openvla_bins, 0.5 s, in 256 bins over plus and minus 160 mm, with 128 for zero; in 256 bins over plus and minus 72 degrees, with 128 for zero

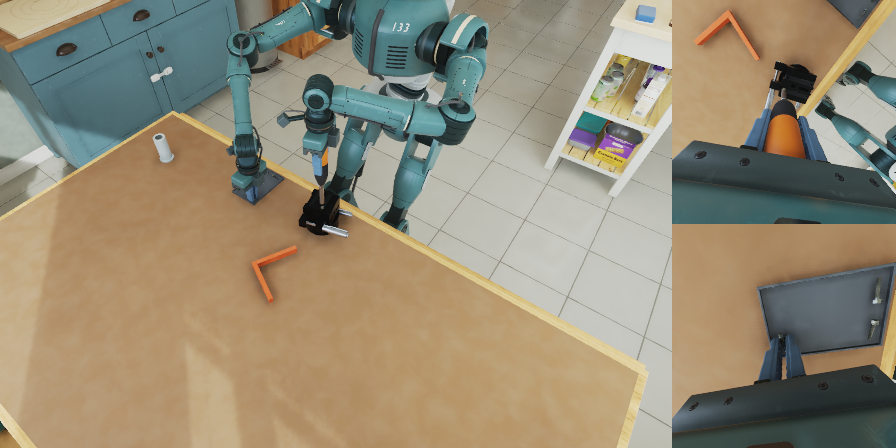R -264 -90 1372, -6 61 79, 54 -65 54, 7. L -38 -150 1094, 0 64 77, 30 -74 61, 36. Base. Camera 1019, 0 -64 -77

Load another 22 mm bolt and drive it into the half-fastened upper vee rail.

128 128 128 128 128 128 0 128 128 128 128 128 128 60 128 128 128
